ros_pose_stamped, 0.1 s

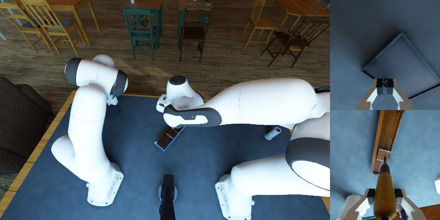R 348 -4 233, 0 0 -100, -33 -94 0, 34. L 565 527 28, 0 0 -100, -22 -98 0, 8. Camera -87 7 904, 58 5 -81, 9 -100 0
right_pose: {position: {x: 0.3475, y: -0.0042, z: 0.2331}, orientation: {x: 0.986, y: -0.168, z: -0.001, w: 0.002}}
right_gripper: {position: 0.0340}
left_pose: {position: {x: 0.5651, y: 0.5272, z: 0.0285}, orientation: {x: 0.994, y: -0.112, z: 0.001, w: 0.002}}
left_gripper: {position: 0.0077}

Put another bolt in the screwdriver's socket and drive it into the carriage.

right_pose: {position: {x: 0.3475, y: -0.0042, z: 0.2302}, orientation: {x: 0.986, y: -0.168, z: 0.001, w: -0.002}}
right_gripper: {position: 0.0000}
left_pose: {position: {x: 0.5652, y: 0.5269, z: 0.0285}, orientation: {x: 0.994, y: -0.112, z: 0.001, w: 0.002}}
left_gripper: {position: 0.0089}
